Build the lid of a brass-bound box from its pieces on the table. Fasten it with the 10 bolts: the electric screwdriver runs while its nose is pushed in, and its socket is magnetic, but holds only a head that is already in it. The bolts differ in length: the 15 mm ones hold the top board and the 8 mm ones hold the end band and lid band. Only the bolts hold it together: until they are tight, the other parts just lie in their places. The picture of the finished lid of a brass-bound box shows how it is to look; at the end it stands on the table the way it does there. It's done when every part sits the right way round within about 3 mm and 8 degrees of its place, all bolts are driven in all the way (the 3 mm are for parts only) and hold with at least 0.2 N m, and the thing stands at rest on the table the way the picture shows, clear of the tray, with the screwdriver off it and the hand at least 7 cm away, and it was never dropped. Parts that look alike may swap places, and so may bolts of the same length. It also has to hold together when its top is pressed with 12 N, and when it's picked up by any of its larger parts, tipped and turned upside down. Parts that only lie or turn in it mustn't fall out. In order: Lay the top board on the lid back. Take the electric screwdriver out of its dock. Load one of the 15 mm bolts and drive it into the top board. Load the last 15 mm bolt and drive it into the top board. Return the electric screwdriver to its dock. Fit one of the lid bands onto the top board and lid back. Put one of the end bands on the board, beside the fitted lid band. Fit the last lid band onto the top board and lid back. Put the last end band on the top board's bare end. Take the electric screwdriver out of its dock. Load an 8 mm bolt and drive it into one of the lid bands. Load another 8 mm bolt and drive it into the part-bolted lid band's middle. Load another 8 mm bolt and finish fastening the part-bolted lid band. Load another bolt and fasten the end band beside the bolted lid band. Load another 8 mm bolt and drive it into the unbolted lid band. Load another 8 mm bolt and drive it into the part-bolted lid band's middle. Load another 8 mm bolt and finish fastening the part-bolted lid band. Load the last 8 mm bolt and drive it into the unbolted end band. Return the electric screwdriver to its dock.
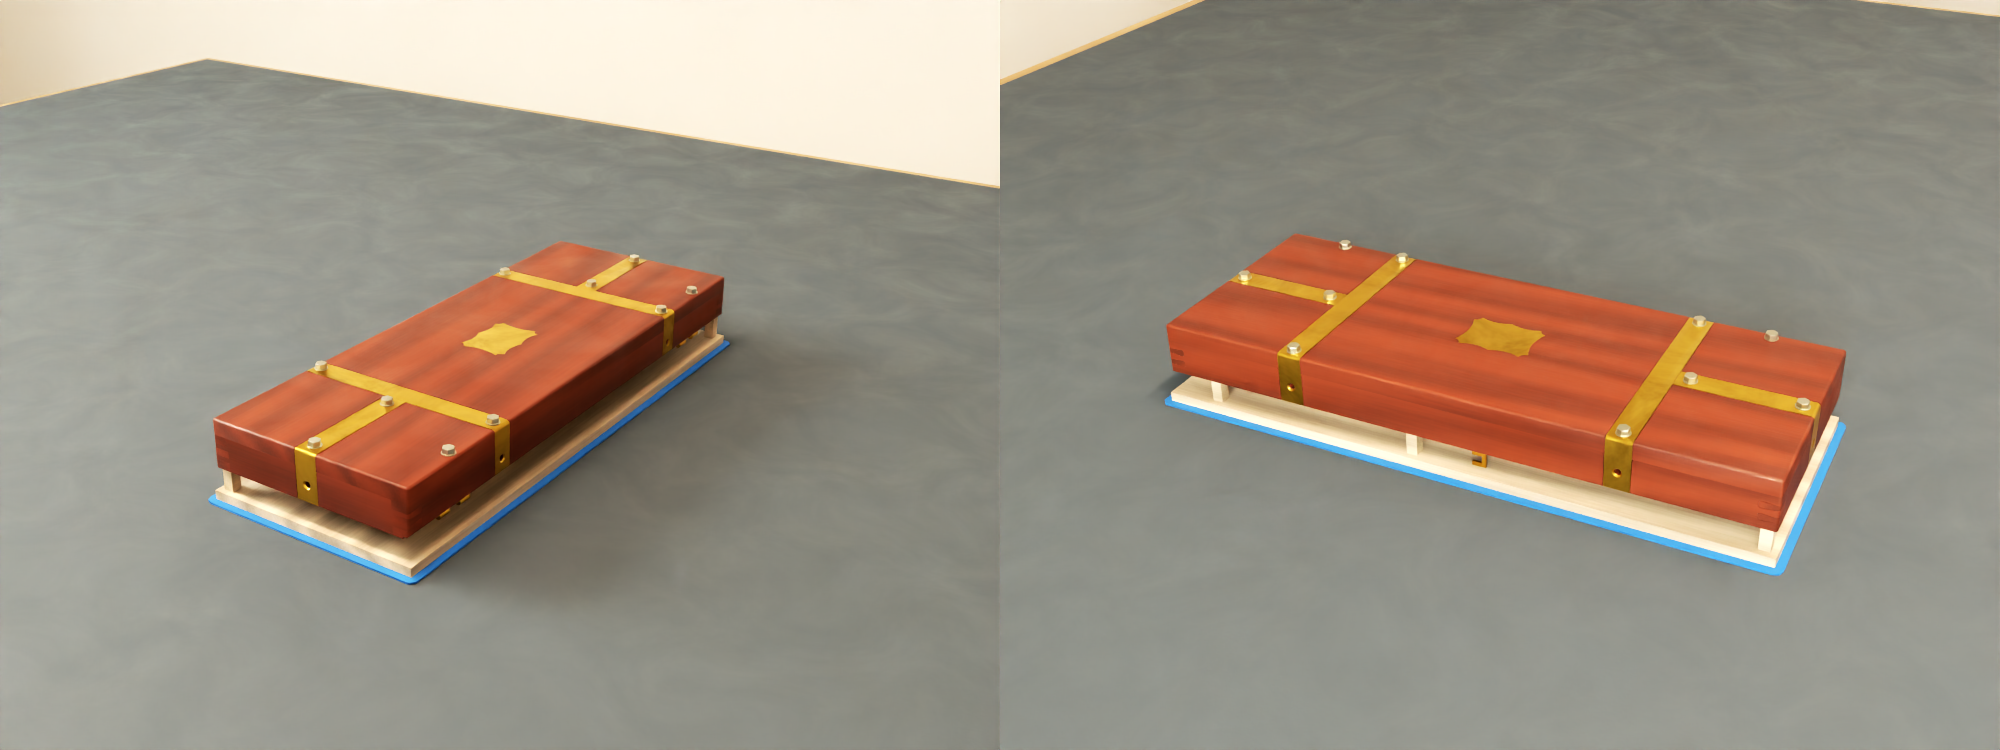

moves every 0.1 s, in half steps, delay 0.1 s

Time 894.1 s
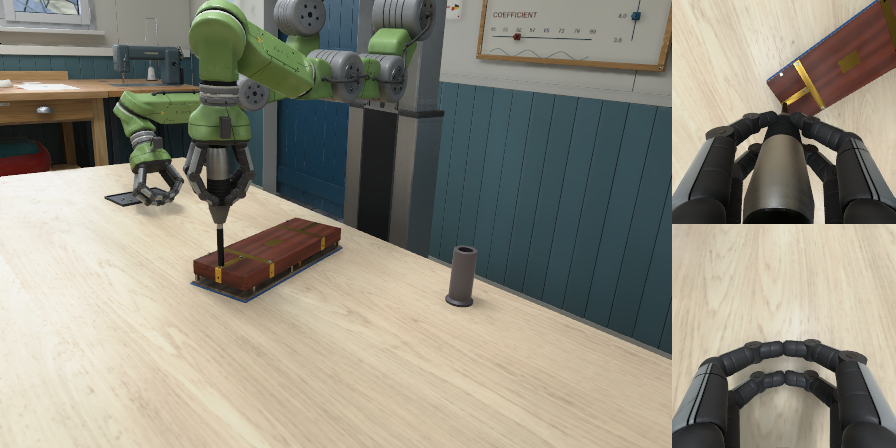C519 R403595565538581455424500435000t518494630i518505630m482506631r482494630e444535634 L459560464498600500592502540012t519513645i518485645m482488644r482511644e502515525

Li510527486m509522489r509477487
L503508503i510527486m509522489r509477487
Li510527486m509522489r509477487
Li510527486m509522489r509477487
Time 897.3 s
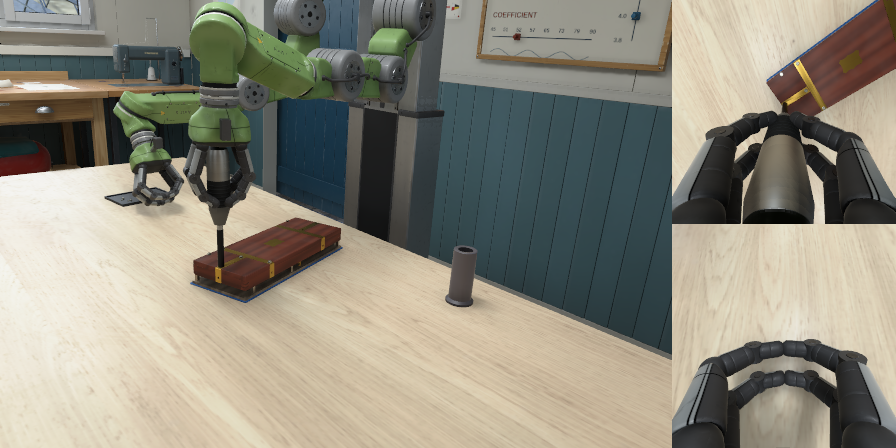C519 R403595565538581455424500435000t518494630i518505630m482506631r482494630e444534634 L458561464498600500592502540012t519513644i518485645m482488644r482512644e503510526

L503498505i510527485m509522489r510477487e499498502
L502490504t500483492i500527487m500523488r500477488
L500488503
L502484501t499483492e497504497
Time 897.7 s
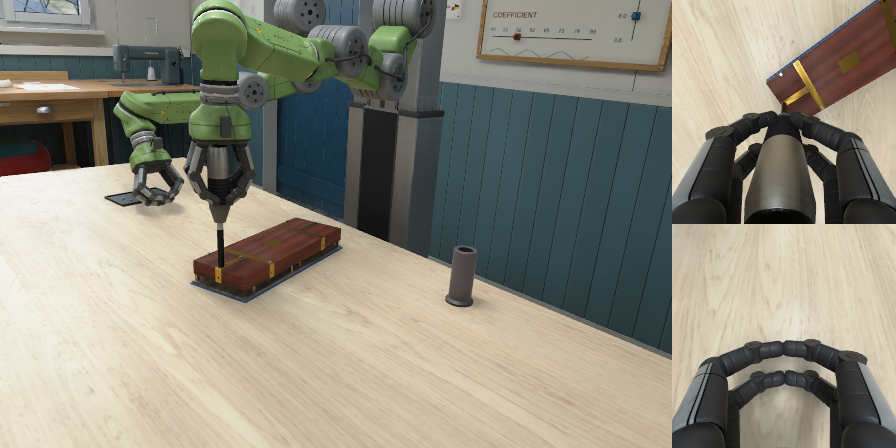C519 R403595565538581455424500435000t518494630i518505630m482506631r482494630e444534634 L459560464498600499592502540012t519513644i518485645m482488644r482512644e504503527

Re497494497 L503482503i500527486r500476487
hold
Lr500476488
hold
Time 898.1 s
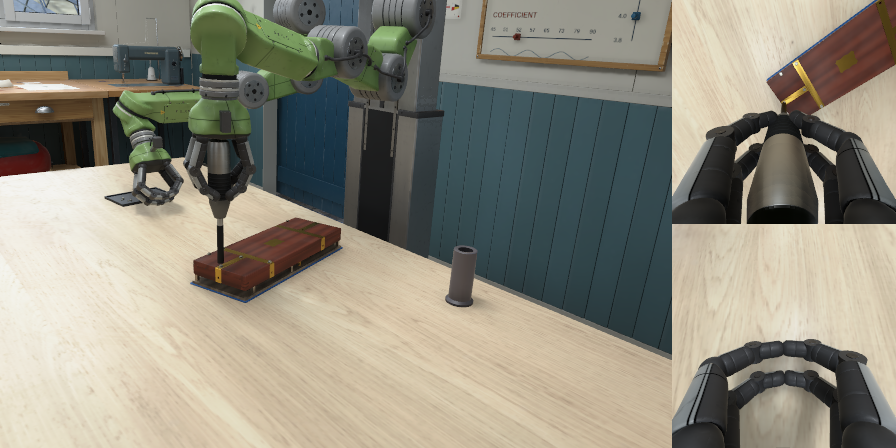C519 R403594564538581455424500435000t518494630i518505630m482506631r482494630e444533634 L459558464498600499592502540011t520513644i518485645m482489643r482512644e504503528

hold
Lr500476487
hold
hold
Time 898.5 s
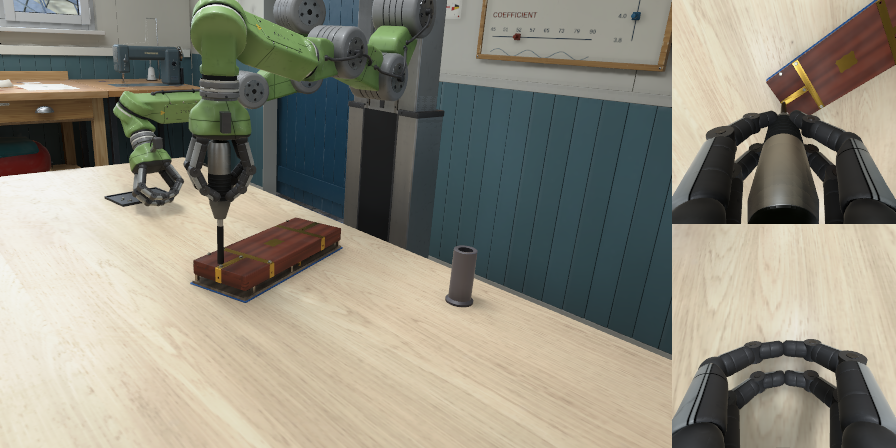C519 R403595564538581455424500435000t518494630i518505630m482506631r482494630e444533634 L459559464498600499592502540011t520513644i518485645m482489643r482512644e504503528

hold
Li501527486
L500496503i501527486r501476487
Li501527486m501522489r501476487
Li501527486m501522489r501476487
Li501527486m501522489r501476487
Li501527486m501522489r501476487
Li501527486m501522489r501476487
Li501527486m501522489r501476487
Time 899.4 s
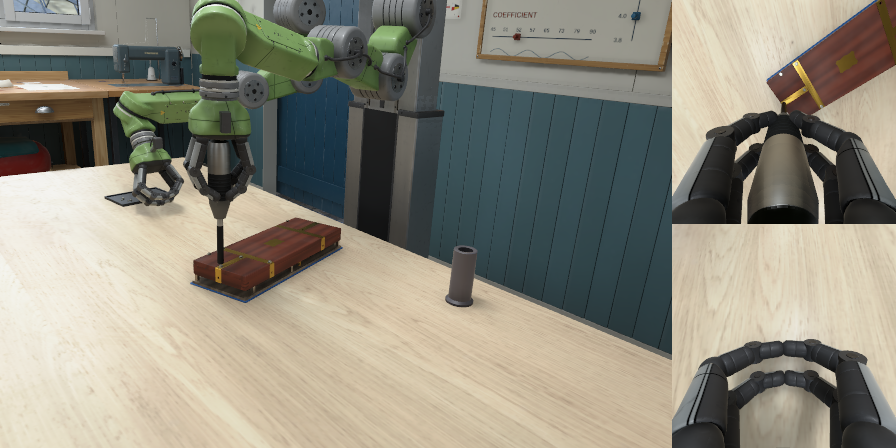C519 R403595565538581455424500435000t518494630i518505630m482506631r482494630e444533634 L459559464498600499592502540011t520513645i518485645m482489644r482512644e504503528

Li501527486m501522489r501476487
Li501527486m501522489r501476487
Li501527486m501522489r501476487
Li501527486m501522489r501476487
Li501527486m501522489r501476487
Li501527486m501522489r501476487
Li501527486m501522489r501476487
Li502527486m502522489r501476487
Li502527486m502522489r502476487
Li502527486m502522489r502476487
Lt497483492i502527486m502522489r502476487
Li502527486m502522489r502476487
Li502527486m502522489r502476488
Li502527486m502522489r502476488
Li502527486m502522489r502476488
Li502527486m502522489r502476487
Li502527486m502522489r502476487
Li502527486m502522489r502476487
Li502527486m502522489r502476487
Li502527486m502522489r502476487
Li502527486m502522489r502476487
Li502527486m502522489r502476487
Li502527486m502522489r502476487
Li502527486m502522489r502476487
Li502527486m502522489r502476487
Li502527486m502522489r502476487
Li502527486m502522489r502476487
Li502527486m502522489r502476487
R502496501 L503492503i502527486m502522489r502476487e495506496
R503490503 L503488503i502527486m502522489r502476487
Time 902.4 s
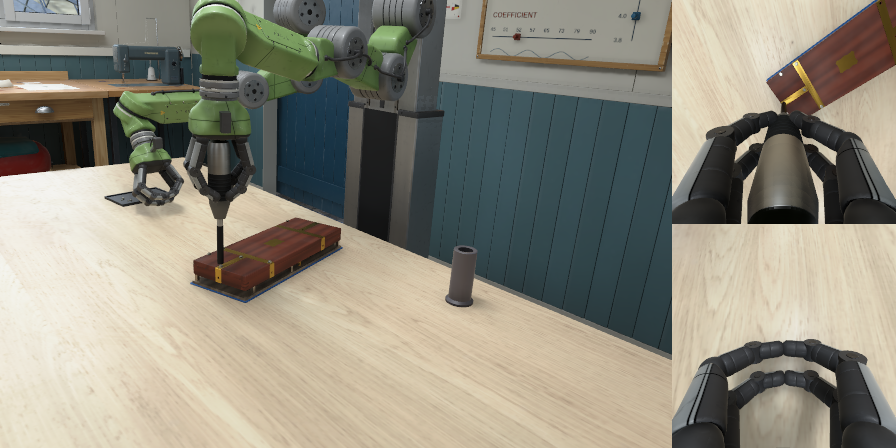C519 R403594565538581455424500435000t518494630i518505630m482506631r482494630e444533634 L459558464498600499592502540012t520513645i518485645m482489644r482512644e504503528

R502482504 L500484503i502527486m503522489r502476487
R500472503 L500478503i503527486m503522489r503476487e494498495
R500474503 L500480503i503527486m503522489r503476487
R502478501 L500486503i503527486m503522489r503476487
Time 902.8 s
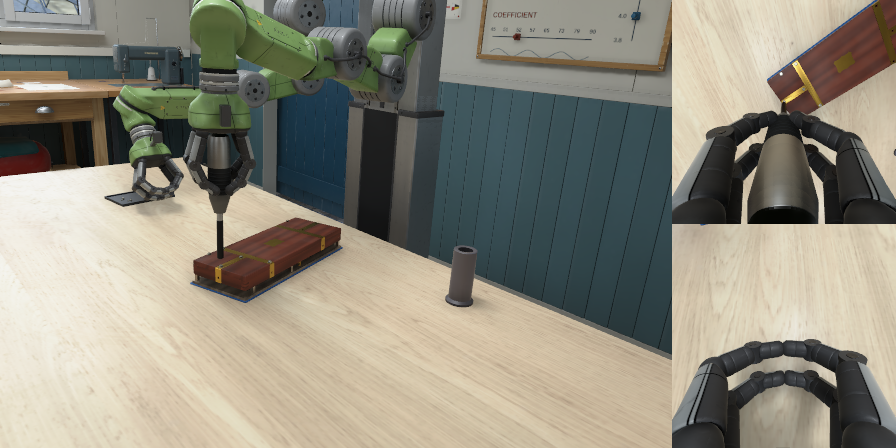C519 R403590565538581455424499435000t518494630i518505630m482506631r482494630e444533635 L459556464498600499592502540012t520513645i518485645m482489644r482512644e503504527

R502486501 L502490504i503527486m503522489r503476487e497504495
Re495492496 Li503527486m503522489r503476487
Li503527486m503522489r503476487
Li503527486m503522489r503476487
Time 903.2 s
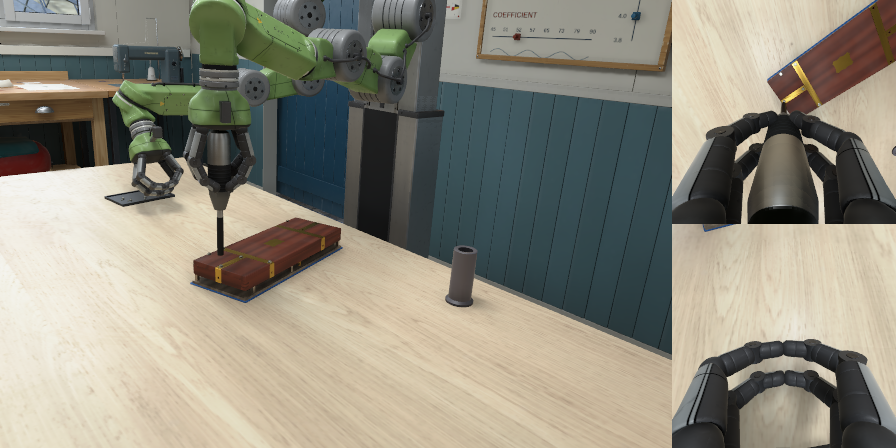C519 R403588564538581455424500435000t518494630i518505630m482506631r482494630e444531635 L459554464498600499592502540012t520513645i518485645m482489644r482512644e503505527

Li503527486m503522489r503476487
Li503527486m503522489r503476487
Li503527486m503522489r503476487
Li503527486m503522489r503476487
L502496501i503527486m503522489r503476487 B499497500
Li503527486m503522489r503476487 B497488500
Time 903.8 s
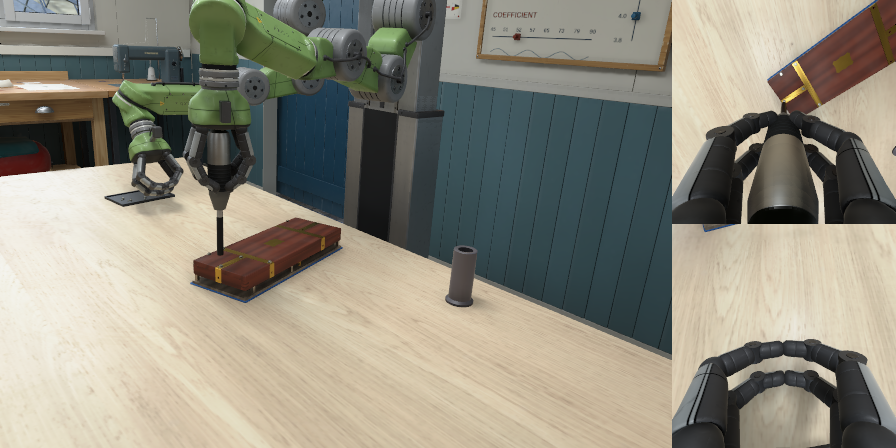C519 R403588565538581455424500435000t518494630i518505630m482506631r482494630e444531635 L459555464498600499592502540012t520513645i518485645m482489644r482512644e503504527

Li503527486m503522489r503476487 B495476500
Li503527486m503522489r503476487 B493463500
Li503527486m503522489r503476487 B490453500
Li503527486m503522489r503476487 B488445500
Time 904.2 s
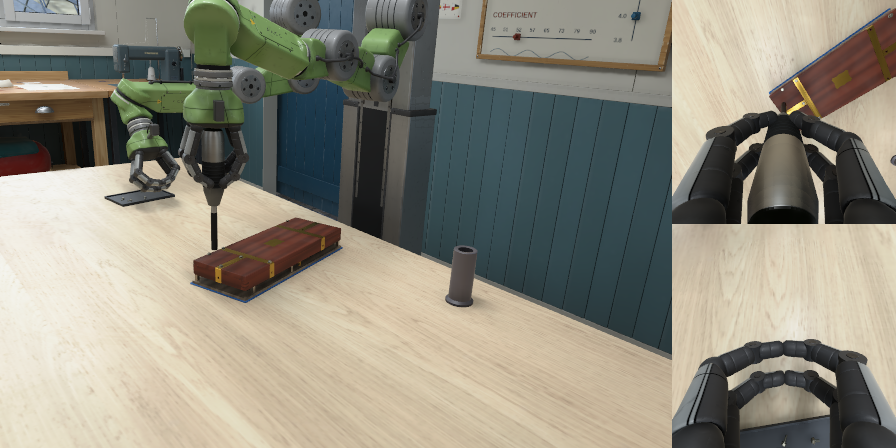C519 R397588575538581455424500435000t518494630i518505630m482506631r482494630e440531643 L453555474498600500592502540012t520513645i518485645m482489644r482512644e498504536

Li503527486m503522489r503476487 B487440499
Li503527486m503522489r503476487 B487439499
Li503527486m503522489r503476487 B487440500
Li503527486m503522489r503476487 B489444500
